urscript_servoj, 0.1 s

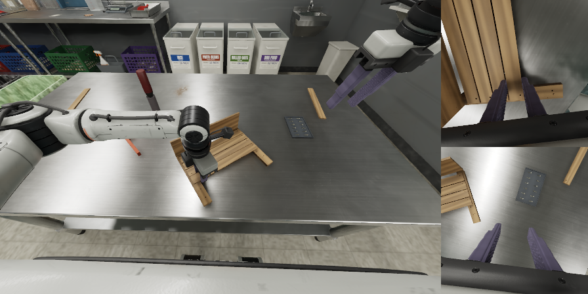R joints 101 57 -77 93 92 -101 26, 515 -330 255, 20 4 -98, 17 -98 0, 56. L joints 79 26 -91 111 73 -91 30, 400 79 29, 9 6 -99, -82 -57 -11, 30. Torso joints 292. Base. Head 2 51. Camera 146 2 495, 63 2 -78, 3 -100 0
servoj([1.7559, 1.0012, -1.3378, 1.6152, 1.6007, -1.7663, 0.4473]) # right
rq_move(143) # right
servoj([1.3784, 0.4567, -1.5918, 1.9381, 1.2740, -1.5877, 0.5222]) # left
rq_move(195) # left
set_torso([0.292])
set_base([0.000, 0.000, 0.0000])
set_head([0.0313, 0.8872])

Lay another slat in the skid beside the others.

servoj([1.7559, 1.0007, -1.3379, 1.6143, 1.6006, -1.7665, 0.4470]) # right
servoj([1.3772, 0.4572, -1.5936, 1.9381, 1.2716, -1.5851, 0.5135]) # left
rq_move(165) # left
set_base([0.000, 0.000, -0.0001])
